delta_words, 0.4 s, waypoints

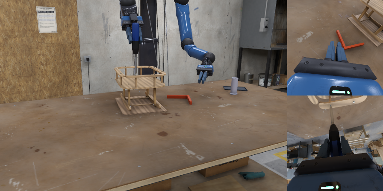R -37 51 1142, 18 78 -60, 96 0 29, 36. L 345 300 1434, -38 51 -77, -90 0 44, 10. Base. Camera 406, 0 26 96, 100 0 0

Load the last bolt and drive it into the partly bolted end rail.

R right 1 down 1 tipaway 0 close 36 L right 0 tipaway 0 B500500500
